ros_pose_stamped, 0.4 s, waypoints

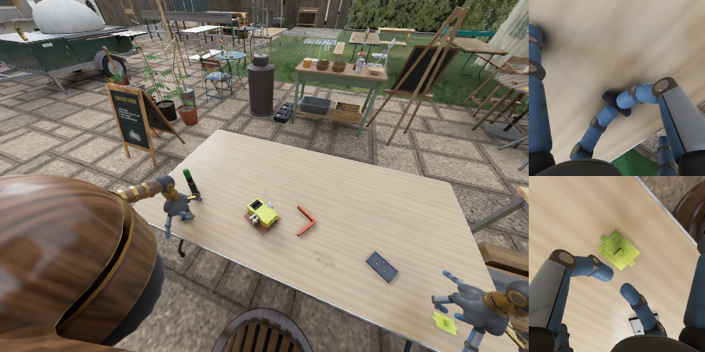R 458 -566 814, 0 0 -100, 8 100 0, 22, tips 0 -21 163, 147 0 157, 0 21 163, -146 0 157. L 428 645 765, 1 0 -100, -5 -100 0, 7, tips 0 13 163, 131 0 169, 0 -13 163, -127 0 172. Base. Head 23 46. Camera 108 31 1643, 64 27 -72, 38 -92 0
right_pose: {position: {x: 0.4582, y: -0.5661, z: 0.8140}, orientation: {x: 0.041, y: 0.999, z: -0.001, w: 0.000}}
right_gripper: {position: 0.0218}
right_thumb: {thumb_x: 0.0000, thumb_y: -0.0206, thumb_z: 0.1631}
right_index: {index_x: 0.1466, index_y: -0.0002, index_z: 0.1571}
right_middle: {middle_x: 0.0003, middle_y: 0.0209, middle_z: 0.1630}
right_ring: {ring_x: -0.1462, ring_y: 0.0000, ring_z: 0.1572}
left_pose: {position: {x: 0.4277, y: 0.6453, z: 0.7651}, orientation: {x: 1.000, y: -0.025, z: 0.003, w: 0.000}}
left_gripper: {position: 0.0067}
left_thumb: {thumb_x: 0.0000, thumb_y: 0.0134, thumb_z: 0.1627}
left_index: {index_x: 0.1310, index_y: 0.0000, index_z: 0.1695}
left_middle: {middle_x: -0.0001, middle_y: -0.0129, middle_z: 0.1627}
left_ring: {ring_x: -0.1267, ring_y: 0.0000, ring_z: 0.1718}
base: {forward: 0.0000, left: 0.0000, turn_left: 0.000}
head: {pan: 0.394, tilt: 0.799}

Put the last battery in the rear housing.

right_pose: {position: {x: 0.4582, y: -0.5658, z: 0.8145}, orientation: {x: 0.042, y: 0.999, z: 0.000, w: -0.001}}
right_gripper: {position: 0.0226}
right_thumb: {thumb_x: 0.0000, thumb_y: -0.0214, thumb_z: 0.1628}
right_index: {index_x: 0.1465, index_y: -0.0002, index_z: 0.1572}
right_middle: {middle_x: 0.0003, middle_y: 0.0212, middle_z: 0.1632}
right_ring: {ring_x: -0.1455, ring_y: 0.0000, ring_z: 0.1572}
left_pose: {position: {x: 0.4273, y: 0.6454, z: 0.7815}, orientation: {x: 1.000, y: -0.025, z: 0.000, w: 0.001}}
left_gripper: {position: 0.0000}
left_thumb: {thumb_x: 0.0000, thumb_y: 0.0093, thumb_z: 0.1597}
left_index: {index_x: 0.1220, index_y: 0.0000, index_z: 0.1749}
left_middle: {middle_x: -0.0001, middle_y: -0.0050, middle_z: 0.1575}
left_ring: {ring_x: -0.1197, ring_y: 0.0000, ring_z: 0.1759}
base: {forward: 0.0002, left: 0.0002, turn_left: -0.001}
head: {pan: 0.392, tilt: 0.799}
